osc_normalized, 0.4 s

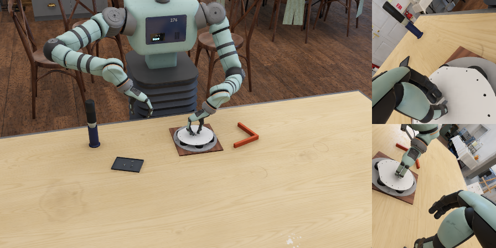R 475 -198 193, 1 0 -100, 50 87 0, 46, tips 13 10 105, 20 69 105, 6 69 105. L 435 42 41, 2 0 -100, 3 100 0, 13, tips 13 -27 104, 17 -52 105, 3 -52 105. Base. Camera 1901 -444 1050, -81 24 -53, 28 96 2

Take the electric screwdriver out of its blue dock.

[0.000, 0.000, 0.000, 0.000, 0.000, 0.000, -0.15, 0.000, 0.000, 0.000, 0.000, 0.000, 0.000, 0.000, 0.000, 0.000, 0.001, -0.002, 0.037, 0.000, 0.000, 0.000, 0.68, 0.000, 0.000, 0.000, 0.000, 0.000, 0.000, 0.000, 0.000, 0.000, 0.000, 0.000, 0.000]
